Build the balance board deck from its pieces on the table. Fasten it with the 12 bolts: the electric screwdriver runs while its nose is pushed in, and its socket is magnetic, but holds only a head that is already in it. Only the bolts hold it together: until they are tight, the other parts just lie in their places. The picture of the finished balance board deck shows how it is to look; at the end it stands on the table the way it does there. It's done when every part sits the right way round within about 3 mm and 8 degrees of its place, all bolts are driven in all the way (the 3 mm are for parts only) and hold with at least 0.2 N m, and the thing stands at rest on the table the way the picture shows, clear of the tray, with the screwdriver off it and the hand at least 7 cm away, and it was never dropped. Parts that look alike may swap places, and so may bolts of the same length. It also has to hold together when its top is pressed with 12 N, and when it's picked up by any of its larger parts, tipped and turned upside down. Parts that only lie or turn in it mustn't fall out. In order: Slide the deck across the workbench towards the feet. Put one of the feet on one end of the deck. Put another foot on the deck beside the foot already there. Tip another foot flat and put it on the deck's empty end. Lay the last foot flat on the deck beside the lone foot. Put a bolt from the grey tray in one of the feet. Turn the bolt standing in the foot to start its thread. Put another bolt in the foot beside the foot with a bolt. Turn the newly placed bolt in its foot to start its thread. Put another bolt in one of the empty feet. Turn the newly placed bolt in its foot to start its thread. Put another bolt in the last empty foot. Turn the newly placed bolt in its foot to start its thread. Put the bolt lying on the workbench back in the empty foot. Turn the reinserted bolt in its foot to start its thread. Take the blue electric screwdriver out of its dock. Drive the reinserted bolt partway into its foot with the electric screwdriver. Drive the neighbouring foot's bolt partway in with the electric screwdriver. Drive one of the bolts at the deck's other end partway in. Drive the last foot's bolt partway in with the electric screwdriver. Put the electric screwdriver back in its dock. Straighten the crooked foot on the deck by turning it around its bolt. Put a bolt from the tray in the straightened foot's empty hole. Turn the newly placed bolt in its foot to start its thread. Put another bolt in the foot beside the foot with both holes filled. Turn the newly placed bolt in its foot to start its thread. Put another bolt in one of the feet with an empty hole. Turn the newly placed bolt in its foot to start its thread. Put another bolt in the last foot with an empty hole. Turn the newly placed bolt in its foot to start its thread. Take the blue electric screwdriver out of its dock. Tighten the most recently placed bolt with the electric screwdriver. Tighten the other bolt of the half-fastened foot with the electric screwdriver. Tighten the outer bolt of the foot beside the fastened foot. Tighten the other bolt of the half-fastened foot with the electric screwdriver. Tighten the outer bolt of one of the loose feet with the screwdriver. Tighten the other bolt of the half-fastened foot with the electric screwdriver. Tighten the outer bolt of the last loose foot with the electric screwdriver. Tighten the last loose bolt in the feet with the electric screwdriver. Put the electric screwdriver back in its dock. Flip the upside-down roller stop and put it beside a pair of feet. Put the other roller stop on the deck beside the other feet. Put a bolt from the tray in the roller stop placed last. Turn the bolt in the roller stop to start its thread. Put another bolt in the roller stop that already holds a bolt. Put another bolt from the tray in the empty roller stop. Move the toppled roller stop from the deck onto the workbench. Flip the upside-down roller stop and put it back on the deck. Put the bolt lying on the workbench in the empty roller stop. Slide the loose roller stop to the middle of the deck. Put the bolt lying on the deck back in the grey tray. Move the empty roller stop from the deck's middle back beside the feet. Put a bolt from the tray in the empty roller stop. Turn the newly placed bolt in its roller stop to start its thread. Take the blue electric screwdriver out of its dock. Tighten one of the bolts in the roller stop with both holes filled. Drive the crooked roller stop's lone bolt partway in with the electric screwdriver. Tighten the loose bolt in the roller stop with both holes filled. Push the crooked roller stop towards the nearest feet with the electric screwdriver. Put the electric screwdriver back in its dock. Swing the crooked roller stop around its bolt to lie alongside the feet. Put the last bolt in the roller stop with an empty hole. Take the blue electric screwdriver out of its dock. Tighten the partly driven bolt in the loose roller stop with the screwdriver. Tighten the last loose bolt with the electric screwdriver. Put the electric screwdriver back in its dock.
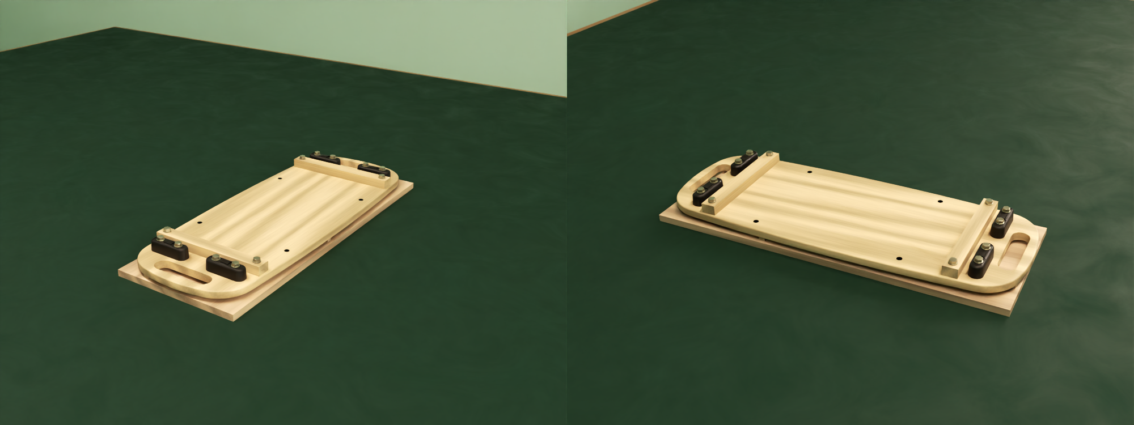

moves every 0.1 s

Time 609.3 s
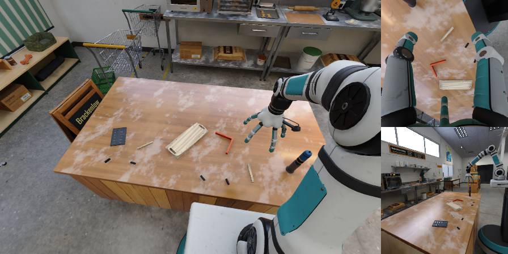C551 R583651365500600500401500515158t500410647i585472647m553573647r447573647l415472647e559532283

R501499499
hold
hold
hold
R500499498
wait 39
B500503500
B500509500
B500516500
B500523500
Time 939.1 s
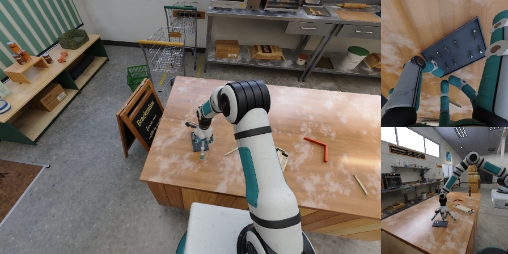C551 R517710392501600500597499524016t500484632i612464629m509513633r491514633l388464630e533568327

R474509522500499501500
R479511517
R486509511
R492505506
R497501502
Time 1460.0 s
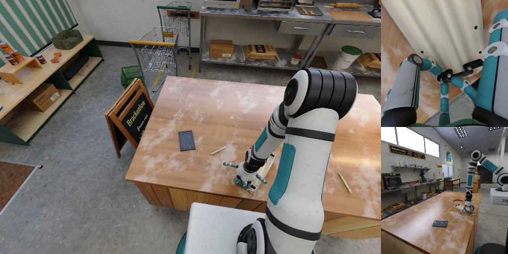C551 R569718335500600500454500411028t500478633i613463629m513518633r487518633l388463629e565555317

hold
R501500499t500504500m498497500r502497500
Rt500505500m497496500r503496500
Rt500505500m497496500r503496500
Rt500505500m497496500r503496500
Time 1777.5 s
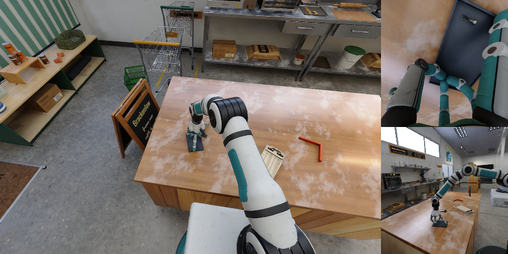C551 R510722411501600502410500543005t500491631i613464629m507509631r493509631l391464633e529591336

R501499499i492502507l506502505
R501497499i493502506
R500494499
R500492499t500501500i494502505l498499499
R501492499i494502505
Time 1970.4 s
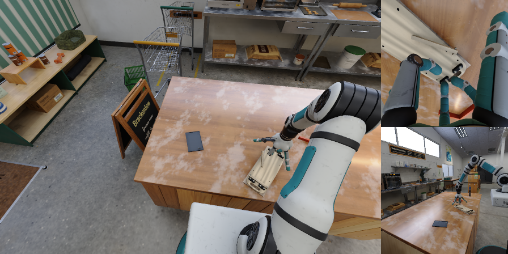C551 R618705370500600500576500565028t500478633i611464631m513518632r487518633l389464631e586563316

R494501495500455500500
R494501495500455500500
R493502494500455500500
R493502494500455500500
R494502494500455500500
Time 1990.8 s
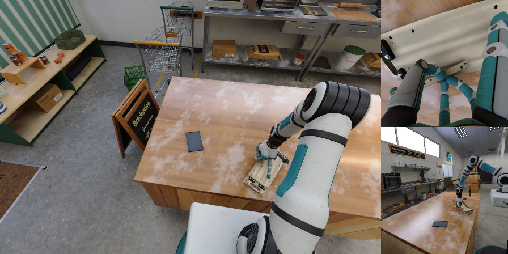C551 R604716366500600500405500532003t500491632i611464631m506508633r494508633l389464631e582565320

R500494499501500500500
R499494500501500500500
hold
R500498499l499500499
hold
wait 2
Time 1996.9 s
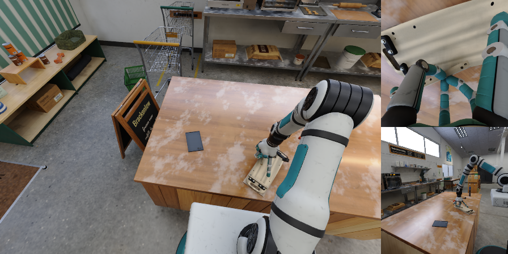C551 R603713367500600501405499532003t500492632i611464631m506509633r494508633l391464632e581563319

R493495505
R488496506
R483497506
R479498507
R477499507
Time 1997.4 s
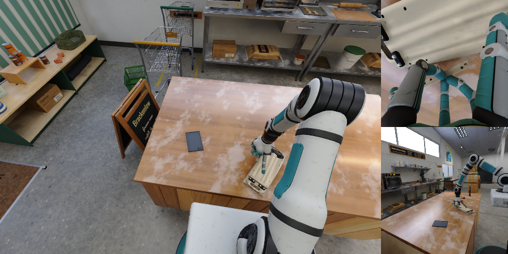C551 R596712371500600501405499532003t500492632i610464632m506509633r494508633l390464632e576563320

R476499507
R476499506
R476499506
R477500506
R477500506
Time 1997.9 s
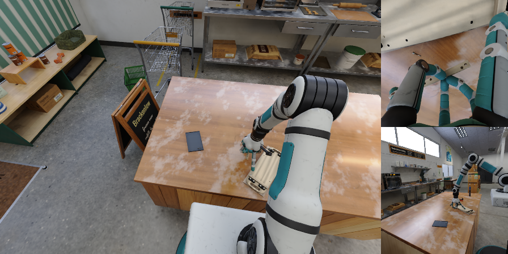C551 R583712375500600501405500532003t500492632i610464632m506509633r494508633l390464632e569563322

R478500506
R479501506
R480503504r501499499
R480504502
R481505501
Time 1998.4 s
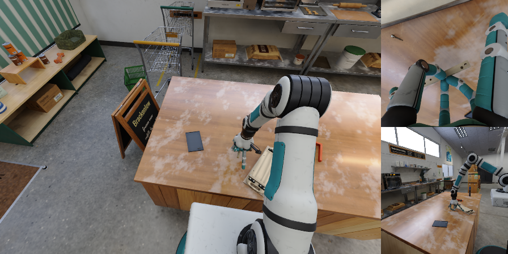C551 R571713378500600501405500532003t500492632i610464632m506509633r494508633l390464632e563564325

R482506500
R482506501
R481505501
R481505501
R483505501
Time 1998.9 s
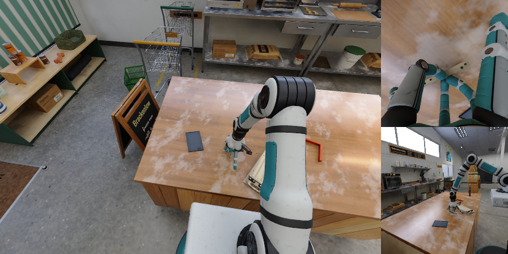C551 R561717379500600501405500532003t500492632i610464632m506509633r494508633l390464632e557566327

R487506501
R493506500
R498505500
R500505499
R500505498
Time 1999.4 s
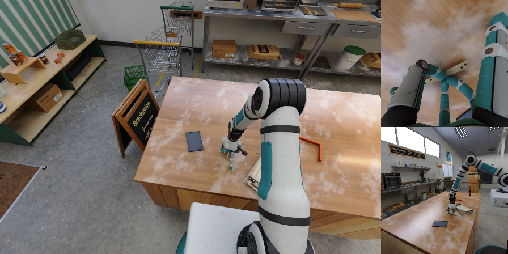C551 R557720379500600501405499532003t500492632i610464632m506509633r494508633l390464632e555569329

hold
hold
hold
hold
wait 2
Rr500499500
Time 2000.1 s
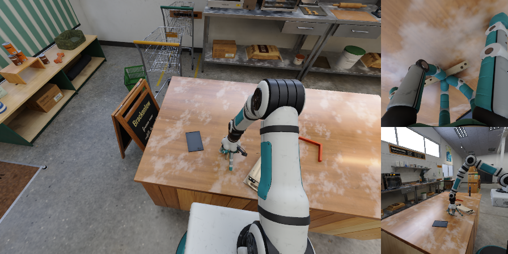C551 R557721379500600501405499532003t500492632i610464632m506509633r494508633l390464632e555569329

Rm500499500r499500500
Rt500499500m500501500r500501500
Rm501501500r499501500
Rt500498500m501502500r499502500
Rt500496500i501500499m502503500r498503500l499500499
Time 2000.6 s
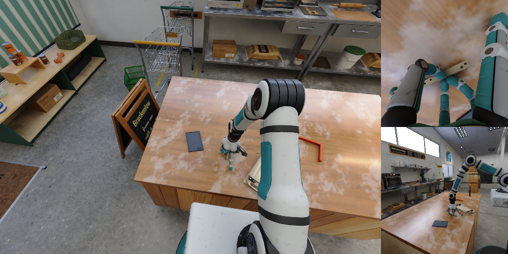C551 R557721379500600501405499532006t500490632i610464632m507510633r493510633l390464632e555569329

Rt500493500i502500498m504505500r496505500l498500498
Rt500490500m506507500r495507499
Rt500491500i503499497m505507500r495506499l497499497
Rt500493500m503504500r496504500
hold
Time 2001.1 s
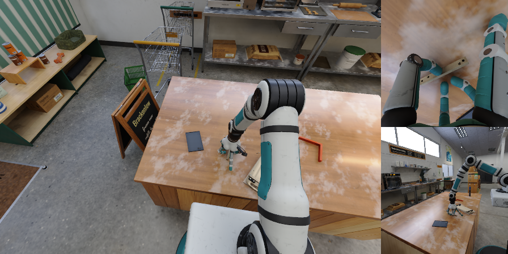C551 R557721379500600501405499532027t500478632i609464632m513517632r487517632l390464632e555569329

Rt500497501i504499496l496499496
R501496499r500501500
R501490499
R502486495i502499498
R504486489t500501500
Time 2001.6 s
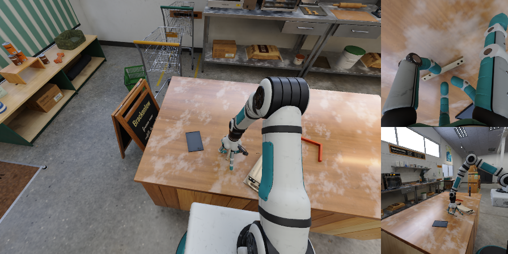C551 R557717378500600501405499532029t500476633i610464632m513517632r487518632l390464632e555566327

R505489489
R503495494t500502499i504499496
hold
R501500499t500501500
hold
hold
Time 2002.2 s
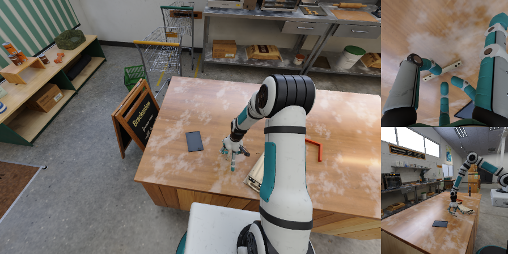C551 R558716376500600501405499532028t500478632i610464632m513517632r487518632l390464632e555564325

hold
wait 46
R497498502502503504500t500496500m502503500r498503500
R493497508504506511500t500493500m505506500r496506500
R491497512506508515500t500490501m506509501r494508501
R494501510505507512500t500489505m507510505r493509505
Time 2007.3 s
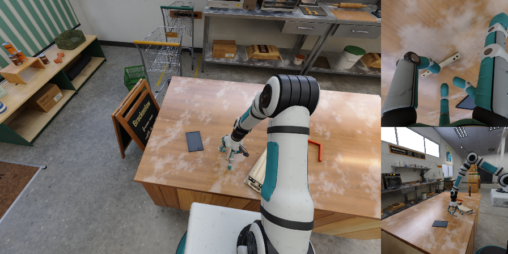C551 R555715379487599506409486539040t500472633i610464632m516522632r484522632l390464632e558564325

R497505505503504506500t500491506m506509507r494508507
R499509501501502503500
R500510500
R500507499t500499501
hold
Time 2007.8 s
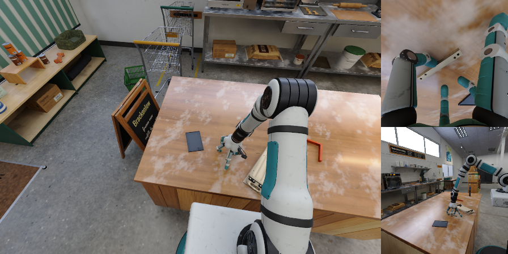C551 R554719381481598509412479542059t500463639i610464632m522531639r478530639l390464632e560568328

Rt500500499
hold
Rt500498500
Rt500498501
R499499500
R498499500t500499502
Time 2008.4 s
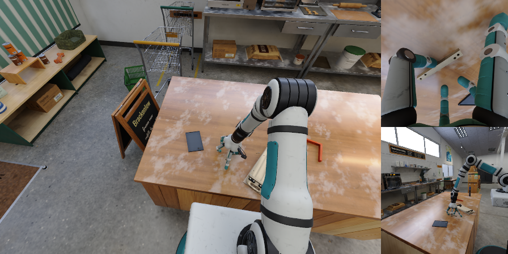C551 R554719381481598509412479542059t500462638i610464632m522531639r478530639l390464632e560568328

R498500500
Rt500500501
R499501500
R498500500
R489496504
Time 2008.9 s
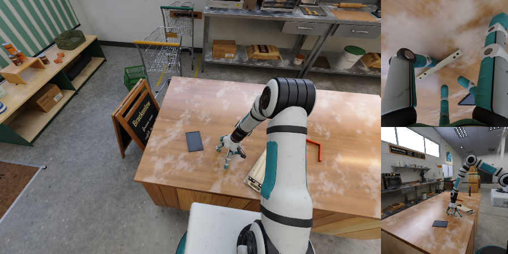C551 R553719381482598509412480542060t500462639i610464632m522531639r478530639l390464632e559567328

R478491509
R480490508
R489493504
R497498501
R501502500
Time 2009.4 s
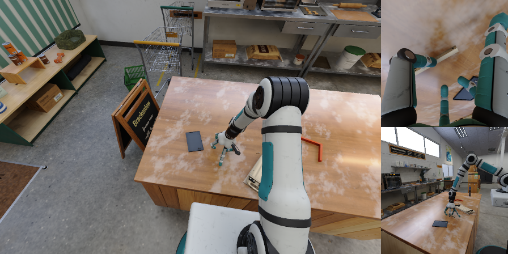C551 R546716384481598509412479542060t500462640i610464632m522531639r478530639l390464632e555566327

R501504499
R500505500
R497504502
R492502504t500498502
R489499505t500498502
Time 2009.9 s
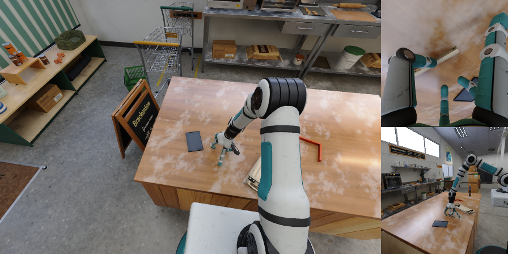C551 R545717385482598509412480542059t500462638i610464632m522531639r478530639l390464632e554567329

R488498506
R492498504
hold
Rt500501500
hold
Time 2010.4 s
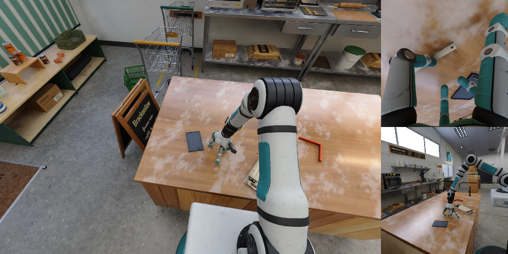C551 R541716387481598509412479542060t500461640i610464632m522531639r478530639l390464632e552567328

R501498499
Rt500501499i503499497m500499499r500500499l497499497
R501495499t500505495m497496495r502497495
R501491499t500508493m495494493r504494493
R504484496500500499500t500510494m494492495r506492495
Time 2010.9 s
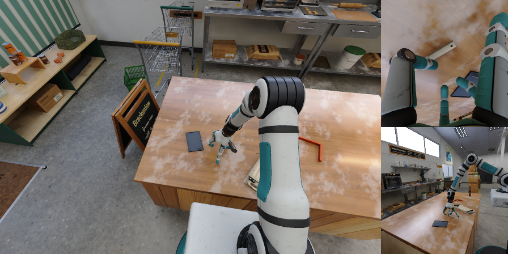C551 R541714387481598509412479542048t500468634i611464631m519526634r481526634l389464631e552566327

R508479492499500498500t500508497m494491497r506491497l498499498
R511483488497500493500i502499498m497495499r504495499
R514493486494500487500t500503500m497495500r503495500
R514504487493500486500t500503500m498497500r502497500
R512513491496500491500t500501500m499500500r501500500
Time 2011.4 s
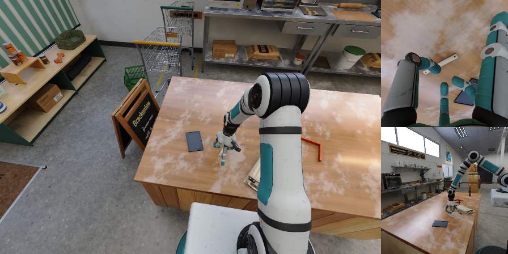C551 R548710381498600502410498543031t500476633i611464631m514518633r486518633l389464631e550561324

R508516494t500501498i501500499m497496498r503496498l499500499
R506511495499500499500t500504495i498501502m495493495r505493495l502501502
R503505497t500507494i494502505m494491494r506491494l506502505
R501502498i493502506l507502506
Rt500499504i503499497m503505504r497505504l497499497
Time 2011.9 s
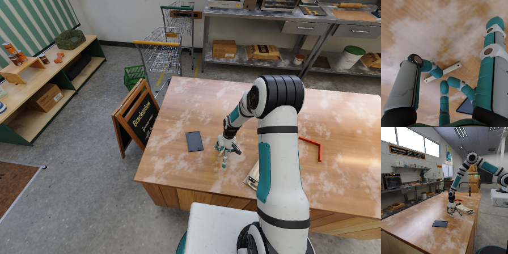C551 R550715379500600500410500543014t500482627i606466635m508511628r492511628l394466635e550565326

R501499499i506498494m505507505r495507505l494498494
Rt500496505i504499496l496499496
Ri504499496l496499496
Rl494498494
Ri504498496
hold
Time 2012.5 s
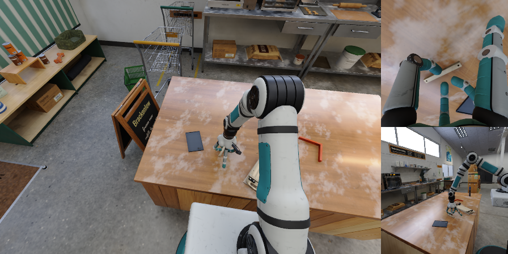C551 R550715379500600500410500543028t500478633i608465634m513518632r487518632l390465632e551565326

Rl496499496
Rl496499496
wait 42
R500501501500501500500
R499506508500505499500
R499511512500508499500
R500512509501506500500
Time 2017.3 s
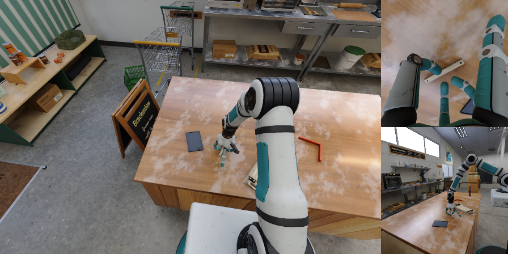C551 R550717382501600500413501549028t500478633i608465634m513518632r487518632l389464631e550568329

R501511504501503500500
R501509501
R500507500
R501504499
hold
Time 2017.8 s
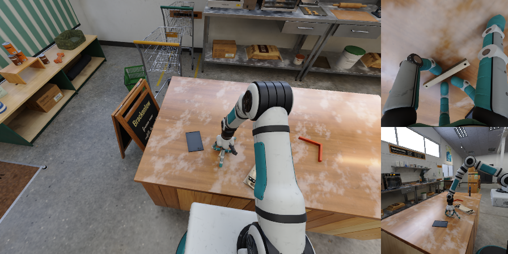C551 R550722384501600501414500551028t500478633i608465634m513518632r487518632l389464631e550572331

R501499499
Rt500503500i505499496m499498500r501498500l498499498
Rt500505500m497496500r503496500
Rt500505500
Rt500505500m497496500r503496500
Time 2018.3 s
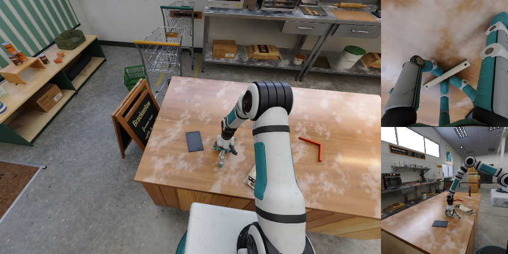C551 R550722384501600501414500551021t500482633i611464631m511515633r489515633l389464631e550572331

Rt500505500m497496500r503496500
Rt500505500m497496500r503496500
Rt500505500m497496500r503496500
Rt500501499m500499499r500499499
Rt500503497i500500499m499498498r501498498l499500499
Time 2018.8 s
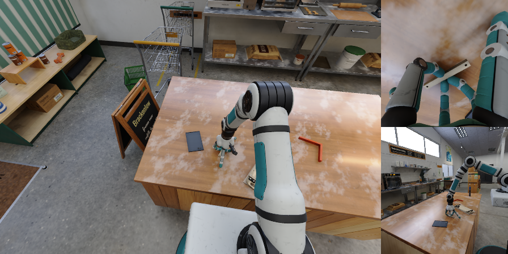C551 R550722384501600501414500551012t500486634i611464631m508512633r492512633l389464631e550572331

Rt500504495i497501503m498497496r502496496l503501502
Ri494502505l506502505
Rt500504497i493502505m498496497l507502505
Rt500504498i493502505m499496498l504501503
Ri494502505l503501503
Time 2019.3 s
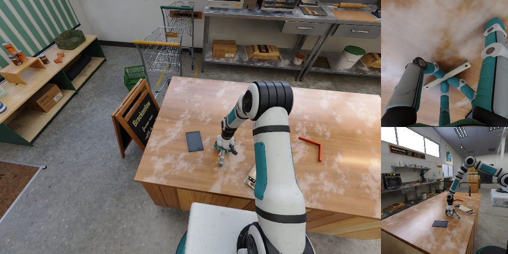C551 R550722384501600501414500551011t500487632i605466636m508512632r492512632l397467638e550572331

Ri494502504
Ri494502504l503501502
Ri494502504
Ri494502504l505501504
hold
Ri494502504l504501503
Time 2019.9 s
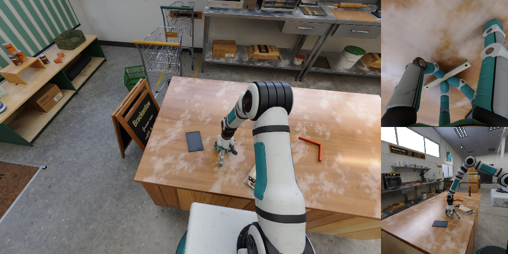C551 R550722384501600500414501551011t500487632i604466636m508512632r492512632l398467638e550572331

hold
Ri494502504
hold
R500496499
R500490499i494502504
R500483499i493502504
